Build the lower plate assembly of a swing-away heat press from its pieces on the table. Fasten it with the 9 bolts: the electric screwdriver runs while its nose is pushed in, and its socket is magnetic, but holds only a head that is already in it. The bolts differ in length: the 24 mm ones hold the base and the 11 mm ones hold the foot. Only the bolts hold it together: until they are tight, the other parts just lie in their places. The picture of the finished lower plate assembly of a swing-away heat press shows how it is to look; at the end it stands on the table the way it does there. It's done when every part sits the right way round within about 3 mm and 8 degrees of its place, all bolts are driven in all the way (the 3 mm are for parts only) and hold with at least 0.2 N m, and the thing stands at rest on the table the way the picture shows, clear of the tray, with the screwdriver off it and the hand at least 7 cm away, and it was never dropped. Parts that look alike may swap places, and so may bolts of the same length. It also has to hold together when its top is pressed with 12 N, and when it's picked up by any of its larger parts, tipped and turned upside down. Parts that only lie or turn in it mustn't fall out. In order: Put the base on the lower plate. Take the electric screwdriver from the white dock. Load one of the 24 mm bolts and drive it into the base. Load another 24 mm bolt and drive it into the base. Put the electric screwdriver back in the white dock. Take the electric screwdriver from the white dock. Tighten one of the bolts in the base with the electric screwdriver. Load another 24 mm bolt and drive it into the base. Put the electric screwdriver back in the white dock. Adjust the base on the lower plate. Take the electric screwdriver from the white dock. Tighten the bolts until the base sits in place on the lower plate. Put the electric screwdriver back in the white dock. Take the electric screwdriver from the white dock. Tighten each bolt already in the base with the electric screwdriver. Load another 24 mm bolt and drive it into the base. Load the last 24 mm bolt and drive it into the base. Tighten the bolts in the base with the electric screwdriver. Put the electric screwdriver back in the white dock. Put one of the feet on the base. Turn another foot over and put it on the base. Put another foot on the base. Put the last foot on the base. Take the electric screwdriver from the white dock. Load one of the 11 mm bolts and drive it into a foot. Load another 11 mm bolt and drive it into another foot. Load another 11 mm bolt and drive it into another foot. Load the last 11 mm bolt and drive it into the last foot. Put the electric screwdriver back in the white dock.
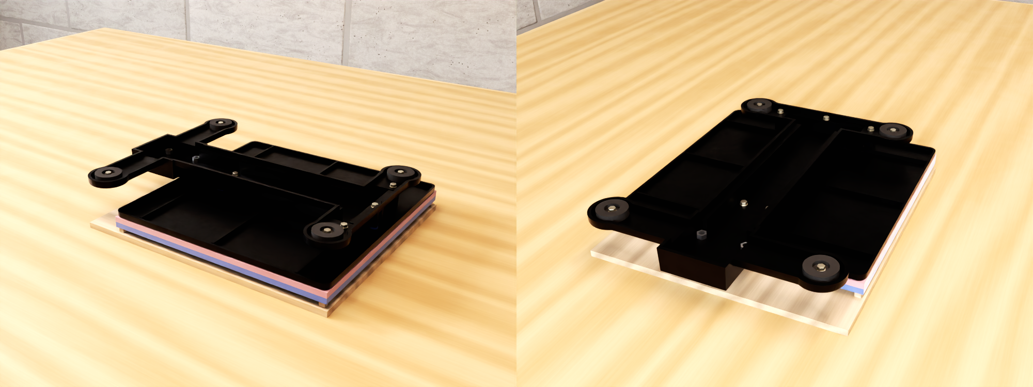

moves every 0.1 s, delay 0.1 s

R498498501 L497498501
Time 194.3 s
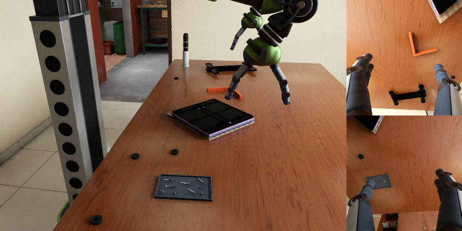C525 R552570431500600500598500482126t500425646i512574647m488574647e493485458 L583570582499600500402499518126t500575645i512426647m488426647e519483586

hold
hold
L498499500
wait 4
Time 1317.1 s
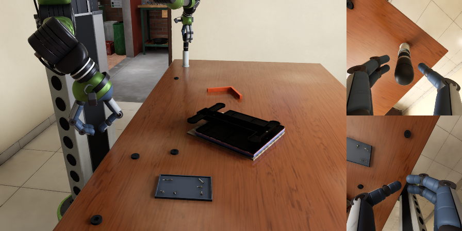C525 R449584409496600497405495468009t500486630i512513631m488513631e407526486 L516587713497600496467503595066t500542645i512459647m488459647e487512623

L498521499
L498513499
hold
hold
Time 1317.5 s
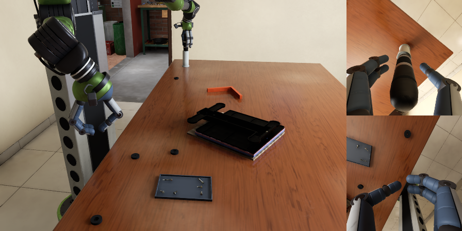C525 R449584409496600497405495468009t500486630i512513631m488513631e407526486 L516592713498600496468503595066t500542646i512459646m488459646e487511624

L499500499
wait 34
L499500500
L499501500
L498503500
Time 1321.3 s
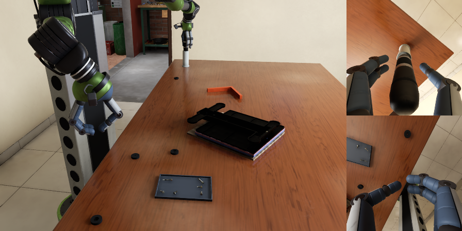C525 R449584409496600497405495468009t500486630i512513631m488513631e407526486 L516593713498600496468503595066t500542646i512459646m488459646e487511624

L498505499
L498505499
L499505499
L499504499
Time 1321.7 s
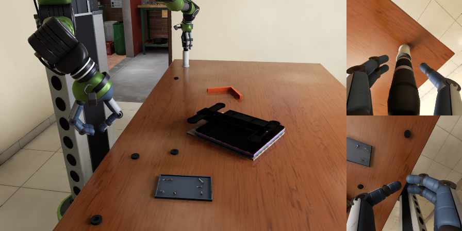C525 R449584409496600497405495468009t500486630i512513631m488513631e407526486 L516595713498600496467503595066t500542646i512459646m488459646e487511625

L499504499
L499503499
L499503499
L499503499
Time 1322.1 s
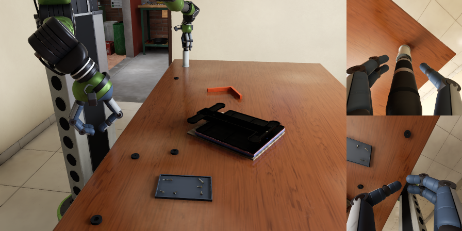C525 R449584409496600497405495468009t500486630i512513631m488513631e407526486 L516596713498600496468503595066t500542646i512459646m488459646e488510625

L499503499
L499503500
L499503500
L498504499
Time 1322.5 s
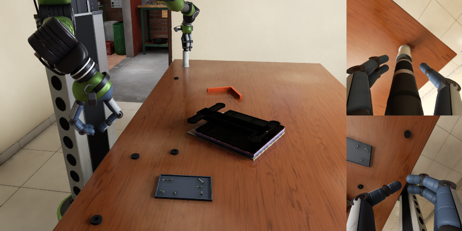C525 R449584409496600497405495468009t500486630i512513631m488513631e407526486 L516597713498600496467503595066t500542646i512459646m488459646e488510626

L499499499
hold
L499499499
hold
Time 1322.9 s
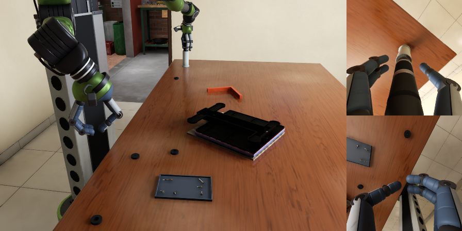C525 R449584409496600497405495468009t500486630i512513631m488513631e407526486 L516597713498600496467503595066t500542646i512459646m488459646e488510625

hold
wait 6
Lt500495500i500505500m500505500
Lt500488500i500512500m500512500
Lt500495500i500505500m500505500
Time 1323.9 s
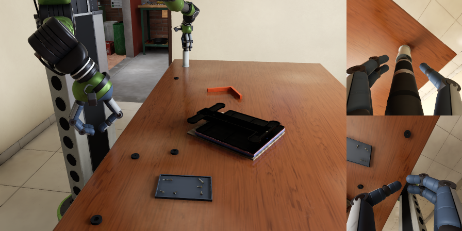C525 R449584409496600497405495468009t500486630i512513631m488513631e407526486 L516597713498600496468503595061t500540646i512462646m488462646e488510625

Lt500495500i500505500m500505500
Lt500495500i500505500m500505500
Li500505500
Lt500494500i500505500m500505500
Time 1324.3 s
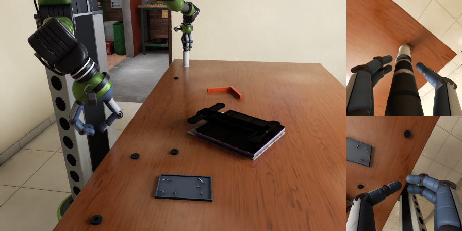C525 R449584409496600497405495468009t500486630i512513631m488513631e407526486 L516597713498600496468503595045t500532646i512469647m488469647e488510625

Lt500494500i500505500m500505500
Lt500494500i500505500m500505500
Lt500494500i500505500m500505500
Lt500494500i500505500m500505500
